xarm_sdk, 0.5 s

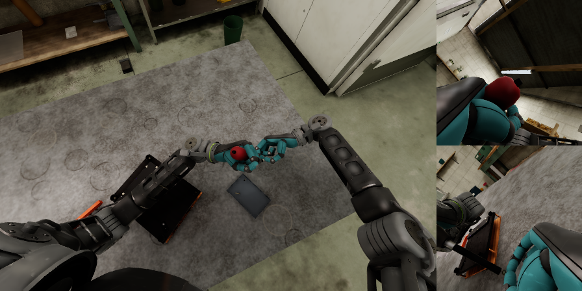R 436 -50 122, -96 16 -22, 22 92 -31, 0, tips 18 41 106, 20 54 108, 7 45 63, -10 43 56. L 338 -28 290, -55 -82 19, -77 40 -50, 0, tips 35 -65 103, 20 -38 67, 6 -38 67, -9 -35 61. Base. Camera 211 22 737, 33 14 -93, 40 -92 0
right.set_servo_cartesian([435.5, -50.3, 122.3, -125.7, -67.3, 114.2])
right.set_gripper_position(0)
right.move_thumb(18.0, 40.9, 105.5)
right.move_index(19.5, 53.5, 107.7)
right.move_middle(6.6, 44.8, 62.9)
right.move_ring(-10.3, 43.0, 55.8)
left.set_servo_cartesian([337.8, -28.1, 290.1, -69.3, -57.4, 128.5])
left.set_gripper_position(0)
left.move_thumb(35.3, -64.5, 102.7)
left.move_index(20.4, -38.5, 67.3)
left.move_middle(5.6, -37.5, 66.9)
left.move_ring(-9.3, -34.6, 61.0)
base.move(0.0, 0.0, 0.0)

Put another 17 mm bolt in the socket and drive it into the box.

right.set_servo_cartesian([434.9, -48.9, 124.3, -125.7, -67.4, 114.2])
right.move_thumb(19.5, 47.9, 100.5)
right.move_index(19.8, 49.7, 105.7)
right.move_middle(6.6, 45.0, 63.3)
right.move_ring(-10.3, 43.0, 55.7)
left.set_servo_cartesian([337.8, -28.2, 290.5, -70.0, -57.4, 129.1])
left.move_thumb(34.7, -65.7, 102.1)
left.move_index(21.8, -46.5, 57.3)
left.move_middle(5.2, -44.5, 57.9)
left.move_ring(-9.6, -42.5, 54.9)
base.move(-0.1, -0.2, 0.0)
